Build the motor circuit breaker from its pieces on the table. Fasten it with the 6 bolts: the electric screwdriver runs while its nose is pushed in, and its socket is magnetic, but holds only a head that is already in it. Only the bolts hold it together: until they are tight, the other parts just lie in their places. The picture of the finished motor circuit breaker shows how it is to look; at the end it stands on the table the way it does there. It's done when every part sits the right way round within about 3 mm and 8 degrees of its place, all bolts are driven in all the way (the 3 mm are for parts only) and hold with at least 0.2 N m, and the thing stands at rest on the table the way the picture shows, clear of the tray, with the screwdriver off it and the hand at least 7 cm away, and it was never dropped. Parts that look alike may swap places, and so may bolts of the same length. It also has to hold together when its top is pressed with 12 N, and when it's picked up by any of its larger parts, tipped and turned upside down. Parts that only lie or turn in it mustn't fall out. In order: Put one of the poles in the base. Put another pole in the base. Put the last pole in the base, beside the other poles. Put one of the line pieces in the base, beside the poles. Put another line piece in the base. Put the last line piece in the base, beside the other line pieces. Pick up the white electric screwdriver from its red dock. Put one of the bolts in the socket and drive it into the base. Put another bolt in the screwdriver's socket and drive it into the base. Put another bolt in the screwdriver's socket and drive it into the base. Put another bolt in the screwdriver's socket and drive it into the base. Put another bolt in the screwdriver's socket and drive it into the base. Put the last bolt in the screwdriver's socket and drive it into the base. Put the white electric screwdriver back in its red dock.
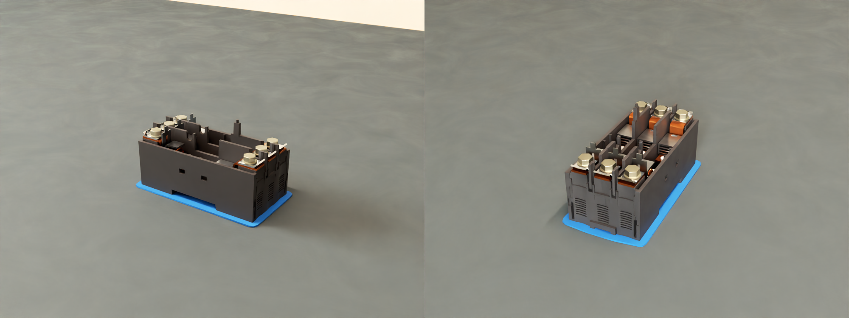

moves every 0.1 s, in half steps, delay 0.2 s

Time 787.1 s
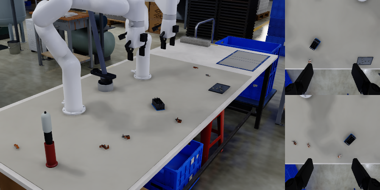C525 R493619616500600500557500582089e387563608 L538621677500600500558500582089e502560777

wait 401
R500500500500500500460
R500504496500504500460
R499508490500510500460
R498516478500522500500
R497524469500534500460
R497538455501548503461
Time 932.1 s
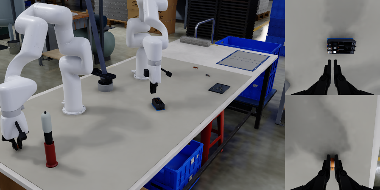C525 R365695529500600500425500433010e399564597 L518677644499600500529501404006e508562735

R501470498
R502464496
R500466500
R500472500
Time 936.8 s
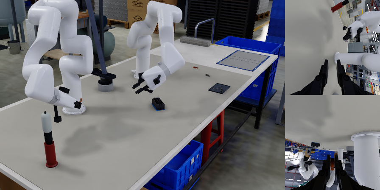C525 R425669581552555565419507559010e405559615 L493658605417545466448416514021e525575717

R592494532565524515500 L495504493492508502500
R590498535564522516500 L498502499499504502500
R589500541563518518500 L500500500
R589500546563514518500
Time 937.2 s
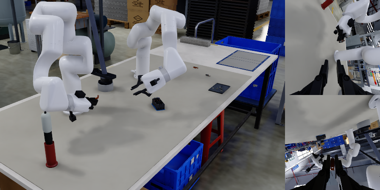C525 R444668588560528575433467566010e407561602 L491659603413539472453416528021e529582711

R586502547561512517500
R582502542557510517500
R571504536549506515500
R556504530538504514500e515528460
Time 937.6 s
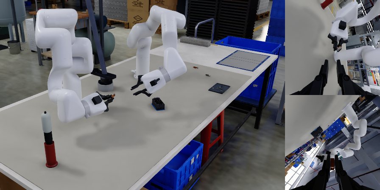C525 R463668598565502576446432549010e411567589 L491659603413539472453416527021e529582711

R540504522527504510500
R528504515518502505500
R513502505508502502500
hold
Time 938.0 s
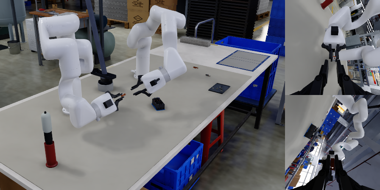C525 R474668604567488573453417530010e415573580 L491659603413539472453416527021e529582711

hold
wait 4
R502500501
hold
R500500500
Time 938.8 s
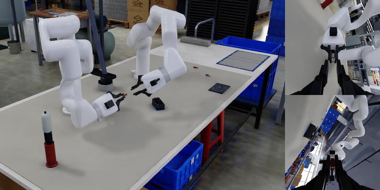C525 R475668604568487572453416529010e415574579 L491659603413539472453416527021e529582711

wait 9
L496502498
L490504497
L482506495498500499500
L477506492
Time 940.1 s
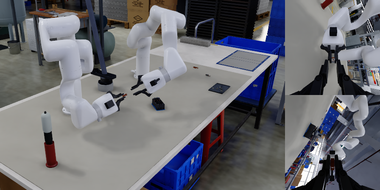C525 R475668604568487572453416529010e416574579 L491659603413539472453416527021e529582711

L476508494501500498500
L481508494
L488506496
L492504498
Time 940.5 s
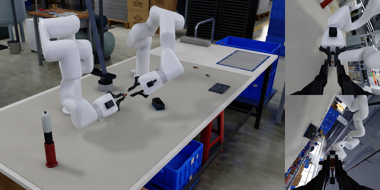C525 R475668604568487572453416529010e416574579 L487660601413540472453416528021e528583710

hold
hold
hold
L500500500500500500479
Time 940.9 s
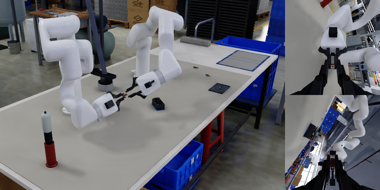C525 R475668604568487572453416529010e416574579 L485661601413540472453416527021e527583709

hold
hold
hold
hold
hold
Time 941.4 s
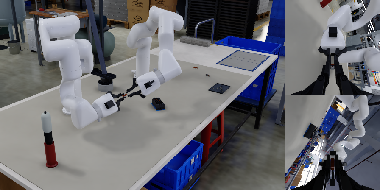C525 R475668604568487572453416529010e416574579 L485661601413540472452416527009e527583709

hold
hold
hold
hold
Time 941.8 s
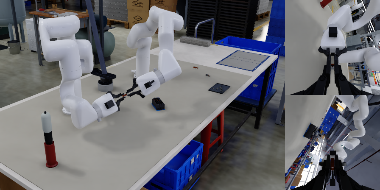C525 R475668604568487572453416529010e416574579 L485661601413540472452416527008e527583709

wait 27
R500500500500500500515
R500500500500500500512
hold
hold
hold
hold
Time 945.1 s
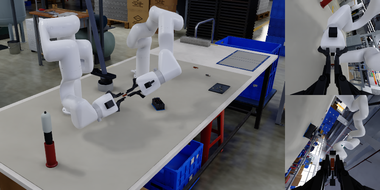C525 R475668604568487572453416529021e416574579 L485661601413540472452416527008e527583709

hold
R497502496
R493502492
R487502486
R481504481
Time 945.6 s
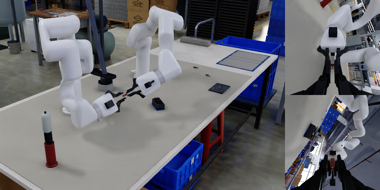C525 R475668604568487572453416529023e415574579 L485661601413540472452416527008e527583709

R478504477
R478504477 L502500501
R483504482 L509502505503498495500
R487504486 L518504512507494488500
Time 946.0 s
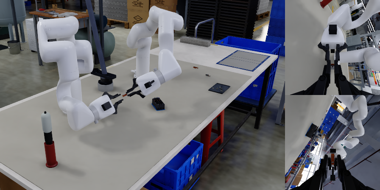C525 R471669600568487572454416529023e414575577 L485661601413540472452416527008e527583709

R493502492 L533506523512492477500
L546512532518488467500
L566518542525484454500
L578524554532482445500
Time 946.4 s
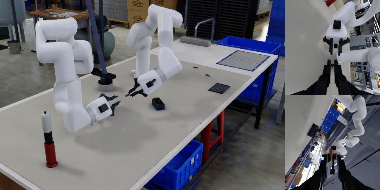C525 R469670597568487572454416529023e413576576 L489662604418549471444420521008e525579712

L582524558534480441500
L583524561535480439500
L587528558532480440500
L582532554531480442500
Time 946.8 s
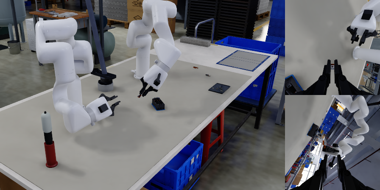C525 R468670597568487572453416529023e413576576 L504667614446581476417444497008e517570721

L570530547528484452500
L554524538522488460500
L539518528515490472500
L524514518510494481500
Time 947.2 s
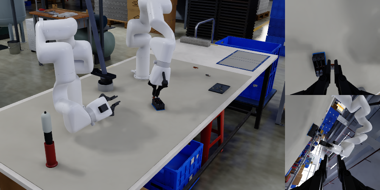C525 R469670597568487572453416529023e413576576 L521673626485598492404483476008e511567724

L514506508
hold
hold
hold
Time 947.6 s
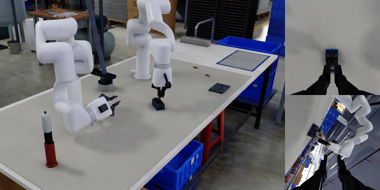C525 R469670597568487572453416529023e413576576 L528676630500600499404499471008e509567724

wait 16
L500502500
L500506500503500499500
L500510500
L500510500
L500510500
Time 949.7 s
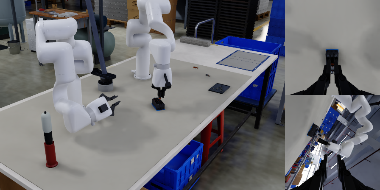C525 R468670597568487572453416529023e413576576 L528677630500600500404500471008e509568723

L502510501
L503510499
L503506499
L501504498
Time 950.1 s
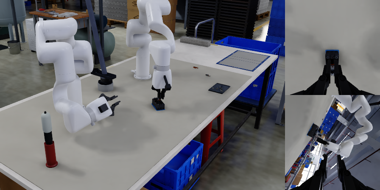C525 R469670597568487572453416529023e413576576 L528679630500600500404500471008e510568722

L501504498
L502508501
L502506501
L500508500
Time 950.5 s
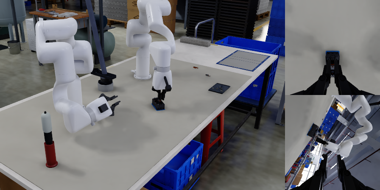C525 R469670597568487572453416529023e413576576 L528680630500600500404500471008e510569721

L500508500
L500508500
L498508499
L500510500
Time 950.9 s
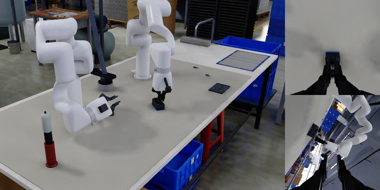C525 R469670597568487572453416529023e413576576 L528682630500600500404500471008e510569720

L500512500
L500512500
L499512502
L497506501
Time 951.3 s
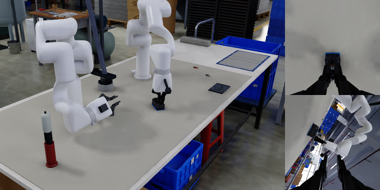C525 R469670597568487572453416529023e413576576 L528684629500600500404500471008e510570719

L498504499
hold
L500504500
hold
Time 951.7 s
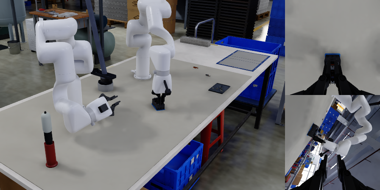C525 R469670597568487572453416529023e413576576 L528686630500600500404500471008e510570719

L500500500
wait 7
L500500500500500500514
L500500500500500500506
hold
hold
L500498500
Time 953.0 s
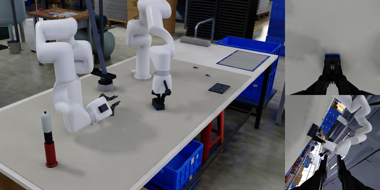C525 R469670597568487572453416529023e413576576 L528686630500600500404500471012e510570719

L500496500
L500488500
L502478501
L502468501
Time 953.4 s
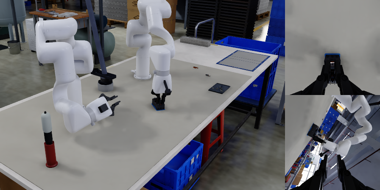C525 R468670597568487572453416529023e413576576 L528685630500600500404500471014e510570719

L500462500
L498464499
L498474499
L500486500
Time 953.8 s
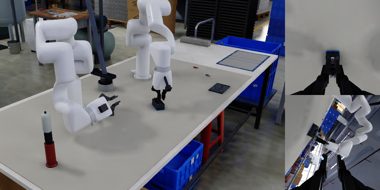C525 R468670597568487572453416529023e413576576 L528679630500600500404500471014e510568722

hold
L500498500
hold
hold
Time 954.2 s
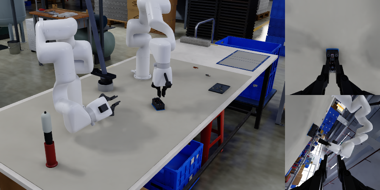C525 R469670597568487572453416529023e413576576 L528675630500600500404500471014e509567723

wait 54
L504500502500500500507
L512498504500498500500
L522496510500496500500
L538492518500492500500
L555490530500488500500
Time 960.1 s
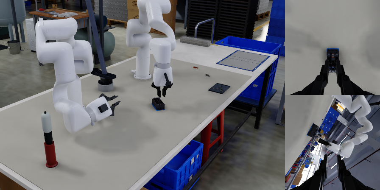C525 R469670597568487572453416529023e413576576 L529675630500600500405500470022e510567724

L573488542500486500500
L580490550500486500500
L580492557500484500500
L580494562500484500500
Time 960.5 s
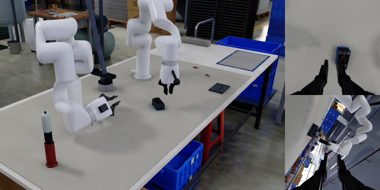C525 R468670597568487572453416529023e413576576 L540673636500600500407500463021e511566728

L584498568500484500500
L580500571500486500500
L579500572500486500500
L580500575500486500500
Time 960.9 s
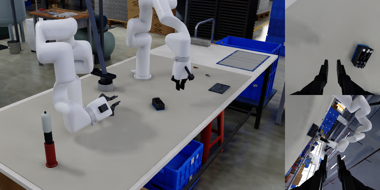C525 R468670597568487572453416529023e413576576 L558672649500600500412500452021e514563734

L572502578502488501500
L567500577500488500500
L568500580500486500500
L564504580500488500500
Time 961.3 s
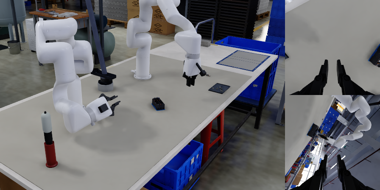C525 R468670597568487572453416529023e413576576 L575672666500600500417500444021e516562739

L562504583500488500500
L560504587500488500500
L551506587502488501500
L553506590501488498500
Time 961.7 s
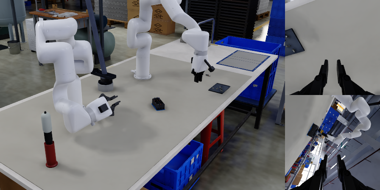C525 R469670597568487572453416529023e413576576 L589672683500600500423500436021e517561743

L552506589501488498500
L544510587500488500500
L545512593500488500500
L545512597500488500500
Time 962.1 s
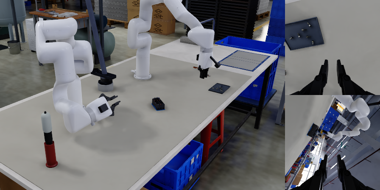C525 R468670597568487572453416529023e413576576 L600674702500600500429500430021e519561747

L537512595500488500500
L535510599500486500500
L533514599500486500500
L532516601500486500500
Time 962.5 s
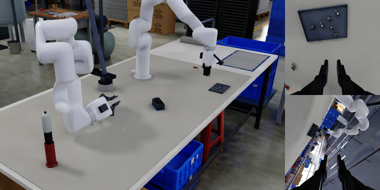C525 R468670597568487572453416529023e413576576 L609676723500600500436500423021e522561748

L528516599501486498500
L524516599501486498500e524508497
L516520597500486500500
L510520590500486500500
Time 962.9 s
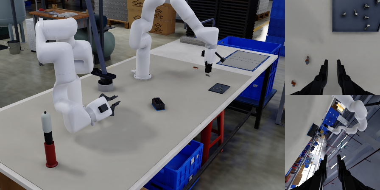C525 R469670597568487572453416529023e413576576 L616679745500600500444500417021e527563750

L506518576500488500500
L504514556500490500500
L503510540
L499508527501496498500
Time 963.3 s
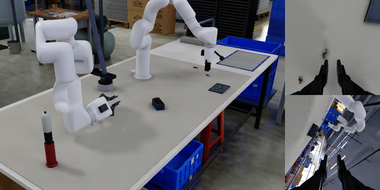C525 R468670597568487572453416529023e413576576 L619684764500600500453500412021e532565750

hold
hold
hold
L500500500
